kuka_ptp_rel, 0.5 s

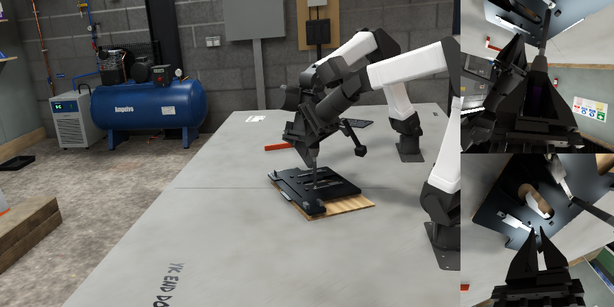R joints 35 21 93 46 85 41, 370 -25 66, 21 26 -94, 5 96 28, 11. L joints 39 -13 121 19 89 0, 355 60 160, 61 -51 -60, 64 77 0, 30. Camera 276 1222 540, 25 -91 -32, -97 -23 -10

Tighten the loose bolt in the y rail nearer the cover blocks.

L: PTP_REL {A1 0.00, A2 0.49, A3 0.01, A4 0.00, A5 0.00, A6 -0.63}
L: GRIP(20.0)
